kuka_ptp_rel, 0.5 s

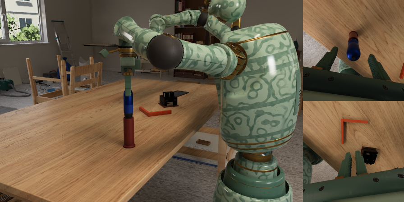R joints 141 23 -116 93 -86 96 -35, 524 -103 249, 0 0 -100, 91 -42 0, 11. L joints 134 75 -103 120 -119 123 33, 430 354 217, 1 0 -100, 50 -87 0, 74. Torso joints 207. Base. Camera -70 1199 427, 42 -87 -25, -90 -43 0

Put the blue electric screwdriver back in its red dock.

L: PTP_REL {A1 6.60, A2 -3.13, A3 1.62, A4 -4.82, A5 -0.88, A6 10.46, A7 -7.07}
